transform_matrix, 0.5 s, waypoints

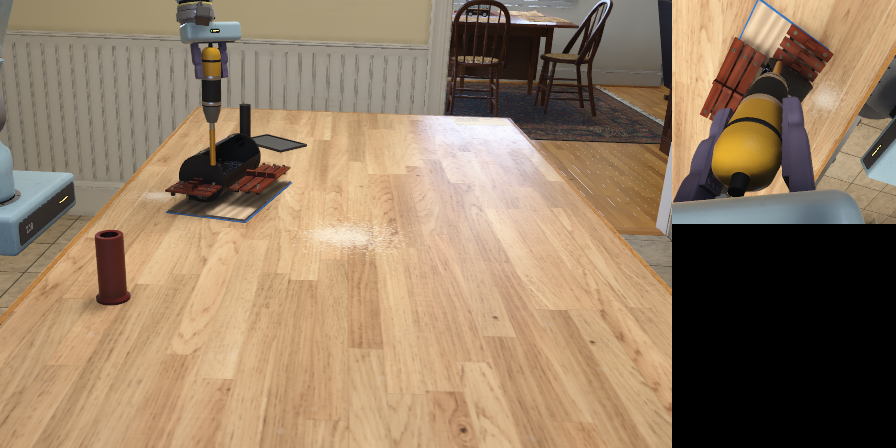R 538 -57 264, 14 -23 -96, -85 -53 0, 36. Base. Camera 832 -1459 488, -3 94 -34, 100 4 3
matrix: 0.511 -0.848 0.138 0.538 -0.818 -0.530 -0.225 -0.057 0.264 0.002 -0.964 0.264; gripper: 0.036
base: 0.000 0.000 0.000

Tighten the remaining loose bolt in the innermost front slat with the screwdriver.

matrix: 0.511 -0.849 0.135 0.540 -0.806 -0.528 -0.268 -0.052 0.299 0.028 -0.954 0.238; gripper: 0.000
